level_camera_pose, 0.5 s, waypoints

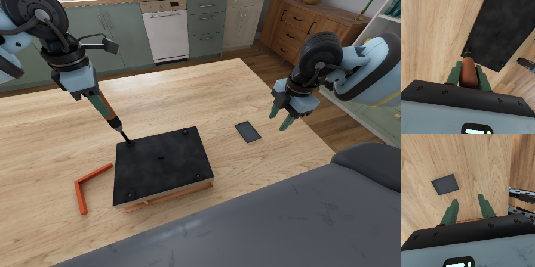R 252 353 318, 2 100 1, 31 0 -95, 46. L -262 273 296, 0 100 1, 47 1 -88, 32. Base. Head -18 53. Camera 555, 0 80 60, 100 0 0
R563588330502600501531500405046 L434568324500600501547501412032 B500500500 E500500

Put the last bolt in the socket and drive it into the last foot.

R563588330501600501531501405046 L435568324501600502547501412000 E501500
